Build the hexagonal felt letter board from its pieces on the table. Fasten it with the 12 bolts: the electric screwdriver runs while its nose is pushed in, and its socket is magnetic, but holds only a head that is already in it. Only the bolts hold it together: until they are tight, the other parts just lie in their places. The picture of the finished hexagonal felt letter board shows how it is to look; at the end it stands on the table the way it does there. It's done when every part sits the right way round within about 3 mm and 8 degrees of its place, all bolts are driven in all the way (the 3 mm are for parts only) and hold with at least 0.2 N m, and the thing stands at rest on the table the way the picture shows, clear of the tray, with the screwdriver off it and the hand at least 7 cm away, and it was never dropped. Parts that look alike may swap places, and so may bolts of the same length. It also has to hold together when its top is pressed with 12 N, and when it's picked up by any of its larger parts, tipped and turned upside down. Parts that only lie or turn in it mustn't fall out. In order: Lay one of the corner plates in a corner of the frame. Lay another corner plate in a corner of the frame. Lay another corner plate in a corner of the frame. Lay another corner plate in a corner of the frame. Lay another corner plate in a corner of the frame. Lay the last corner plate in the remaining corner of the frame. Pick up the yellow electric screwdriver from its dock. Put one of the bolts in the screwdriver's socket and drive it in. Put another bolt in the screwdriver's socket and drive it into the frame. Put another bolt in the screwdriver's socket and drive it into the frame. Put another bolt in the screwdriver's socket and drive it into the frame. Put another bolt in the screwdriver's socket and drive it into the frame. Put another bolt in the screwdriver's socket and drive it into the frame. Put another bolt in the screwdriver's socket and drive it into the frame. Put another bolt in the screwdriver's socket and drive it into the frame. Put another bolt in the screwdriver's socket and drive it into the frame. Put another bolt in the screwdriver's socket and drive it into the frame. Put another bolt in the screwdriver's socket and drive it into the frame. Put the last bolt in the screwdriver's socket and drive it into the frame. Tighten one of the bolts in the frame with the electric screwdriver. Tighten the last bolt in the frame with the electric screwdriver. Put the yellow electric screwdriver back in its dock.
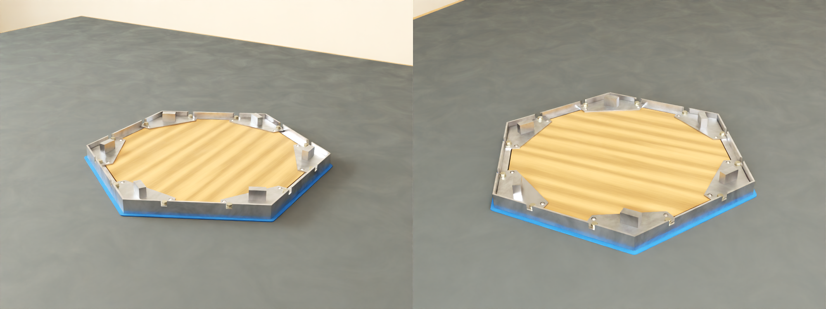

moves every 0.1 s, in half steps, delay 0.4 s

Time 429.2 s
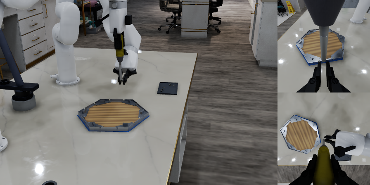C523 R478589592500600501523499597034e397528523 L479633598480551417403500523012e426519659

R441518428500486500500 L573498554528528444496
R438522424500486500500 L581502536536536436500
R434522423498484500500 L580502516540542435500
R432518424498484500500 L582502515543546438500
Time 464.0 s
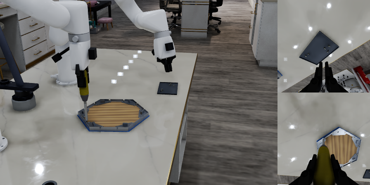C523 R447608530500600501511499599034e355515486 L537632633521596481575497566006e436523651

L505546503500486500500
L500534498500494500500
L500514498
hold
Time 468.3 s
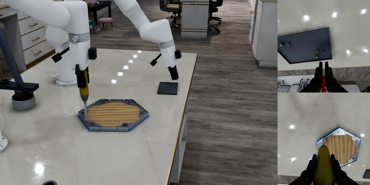C523 R447608530500600501511499599034e355515486 L544643635526596492531499595006e444528647

hold
hold
hold
hold
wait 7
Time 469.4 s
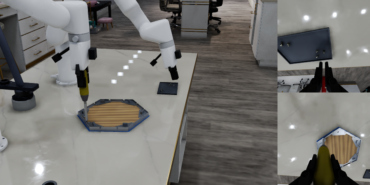C523 R447608530500600501511499599034e355515486 L544643635526596492531499595006e444528647

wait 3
R501500498 L498506500
R501504496 L496514501500498500500
R501506496 L492522502500494500500
R500504498 L493524504500494498500
L495522503500496498500
R500500500 L497520503
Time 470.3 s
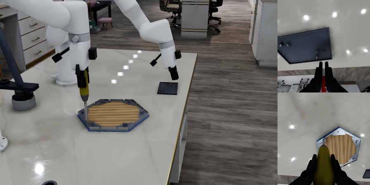C523 R447608530501600501511499599034e355515486 L543644635526596492531499595006e444528647

R502500500 L500512500
L502508501
R500502498 L502506500
hold
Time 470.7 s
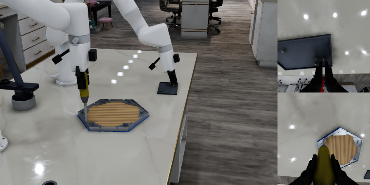C523 R447610530500600501511499599034e355515486 L542649636526596493528500596006e446529646

hold
hold
hold
hold
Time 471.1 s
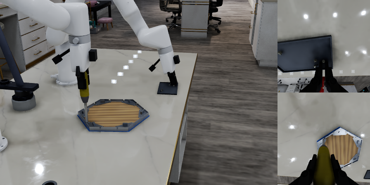C523 R447610530500600501511499599034e356515486 L542650636527596493528499596006e447530646

hold
hold
hold
hold
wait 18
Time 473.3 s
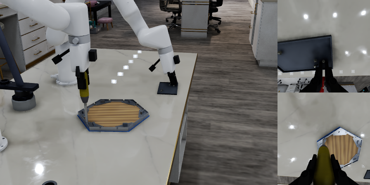C523 R447610530500600501511499599034e355515486 L542650636527596493528499596006e447530646

hold
hold
hold
hold
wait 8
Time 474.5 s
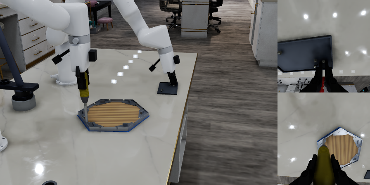C523 R447610530500600501511499599034e355515486 L542650636527596493528499596006e447530646

R500500500 L498502500500500500495
R500496502
R500492502
R500494502
R500496502 L500496500
R500500500
R502502500 L502500500
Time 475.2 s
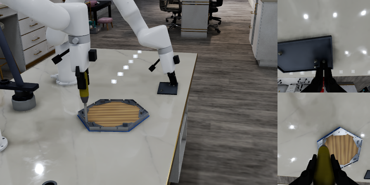C523 R447610530500600501511499599034e355515486 L542650635527596493528499596002e447530646

R502502500
L502502500
R500502500
hold
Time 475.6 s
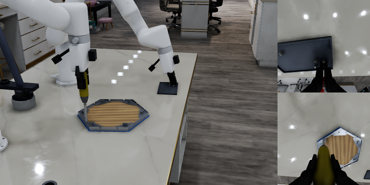C523 R447610530500600501511499599034e355515486 L542650636527596493528499596002e447530646

hold
hold
hold
hold
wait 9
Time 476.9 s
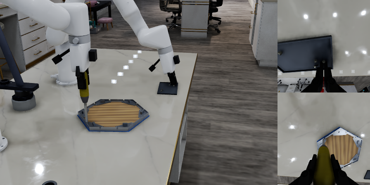C523 R447610530500600501511499599034e356515486 L542650635527596493528499596002e447530646

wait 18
R500502500
hold
hold
hold
hold
hold
hold
R500500500 L500498500
R500496502 L500488500
R500494502 L500470500
L501440498500504500500
R502498501 L496428493500516502500
R502500501 L483436490502544501500
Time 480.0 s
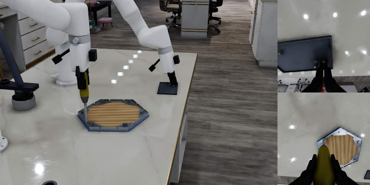C523 R447610530500600501511499599034e355515486 L542650636526596493528499596002e446530646

R502502500 L467462492504570501500
R502500500 L461480491503582497500
R500500500 L462494487501584496500
L459504485498586492500
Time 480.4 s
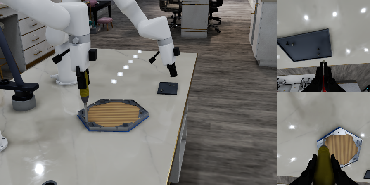C523 R447610530500600501511499599034e356515487 L541637634525596490542499591002e439524648

L462502487497586488500
R500498500 L464500488497584486500
L461500485496584484500
L464500486493584481500
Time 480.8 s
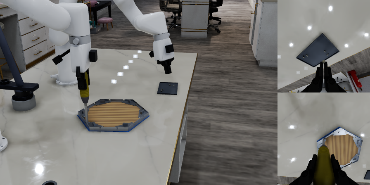C523 R447610530500600501511499599034e356515487 L534635632519596480582495557002e435522652

L463500484493584479500
L462500487492580477500
L462496487490580474500
L460496489489580472500
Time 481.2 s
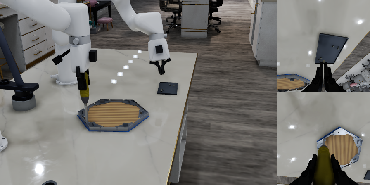C523 R447610530500600501511499599034e356515487 L526635629513593467599485498002e432521655

L460498487487580470500
L461498485486578466500
L460500489485576464500
L462500489482574461500
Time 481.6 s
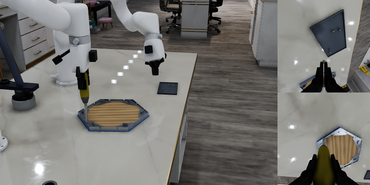C523 R447610530500600501511499599034e356515487 L517634626506589454572464440002e428519657

L465500490480572462500
L462502489479572458500
L464500488479570456500
L460502487476568452500
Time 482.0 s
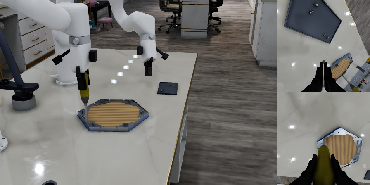C523 R447610530500600501511499599034e356515487 L509634623499582443519444419002e426519658

L462500487476566450500
L462500487475564448500
L464498486473562449500e502502516
L462500489472560445500
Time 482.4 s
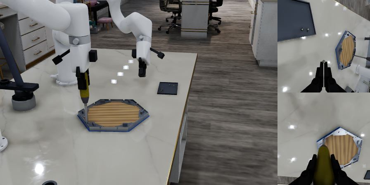C523 R447610530500600501511499599034e356515487 L501634620493575434466436431002e426518659

L462500489472556445500
L462498487472554445500
L466496488473548449500
L470500489475538457500
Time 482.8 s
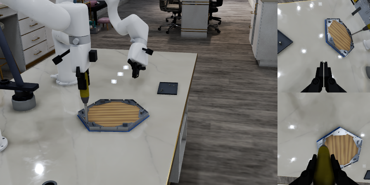C523 R447610530500600501511499599034e356515487 L492634617487564425415454475002e426519662

L480500493481528465500
L486500495489518478500
L491500496493510487500
L496502499497504495500
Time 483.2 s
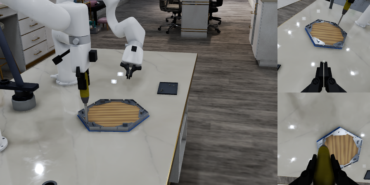C523 R447610530500600501511499599034e356515487 L484633615482555418402488513002e426519664

hold
hold
hold
hold
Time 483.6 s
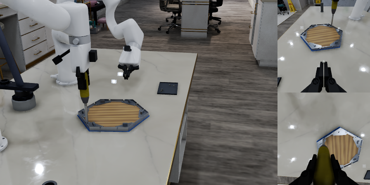C523 R447610530500600501511499599034e356515487 L482634614481552417403500522002e427519664

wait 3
R500500500
R500502500
R500504500
R498504499
hold
hold
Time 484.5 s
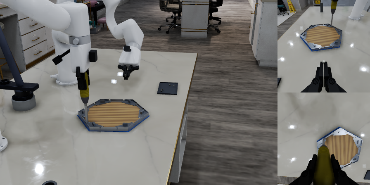C523 R447610530500600501511499599034e356515487 L482634614481552417403500523002e427519665

hold
R500504500
hold
hold
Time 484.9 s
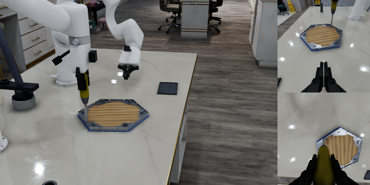C523 R447611530501600501511499599034e356515487 L482634614481552417403500523002e427519665

R500504498
R500508498
R500510498498500500500
R497512497
R497512497
R498512499498500500500
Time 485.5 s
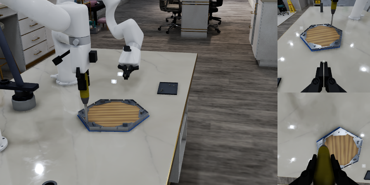C523 R447611530500600501511499599034e356515487 L482634614481552417403500523002e427519665

hold
R498510499
hold
hold
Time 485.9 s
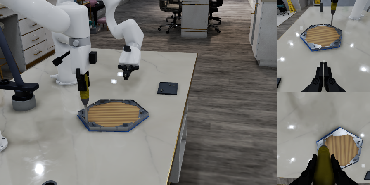C523 R447612530500600501511499599034e357515487 L482634614481552417403500523002e427519665

hold
hold
R496508499
hold
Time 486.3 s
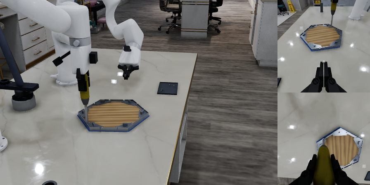C523 R447612530500600501511499599034e357515487 L482634614481552417403500523002e427519665

R496510499
hold
hold
hold
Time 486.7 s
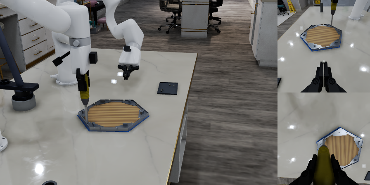C523 R447612530500600501511499599034e357515487 L482634614481552417403500523002e427519665

hold
R499510496
hold
R497508497
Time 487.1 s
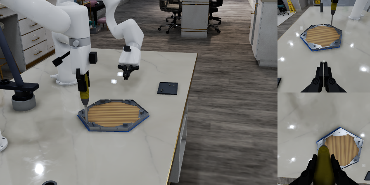C523 R447612530501600501511499599034e356515487 L482634614481552417403500523002e427519665

hold
hold
hold
R498510499
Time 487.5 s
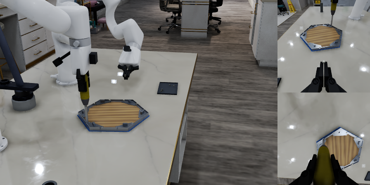C523 R447612530500600501511499599034e357515487 L482634614481552417403500523002e427519665

hold
R498508499
R498502499
R498496499
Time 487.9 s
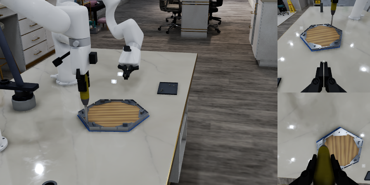C523 R447612530500600501511499599034e356515487 L482634614481552417403500523002e427519665

R498496499
R500498498
R500498500498500500500
hold
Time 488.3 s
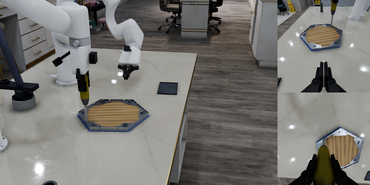C523 R447612530500600501511499599034e357515487 L482634614481552417403500523002e427519665

hold
hold
hold
hold
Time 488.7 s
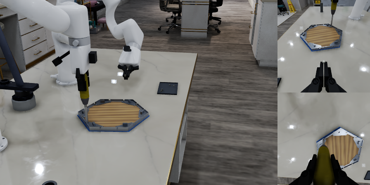C523 R447612530501600501511499599034e356515487 L482634614481552417403500523002e427519665

hold
hold
hold
R500496500500520500500
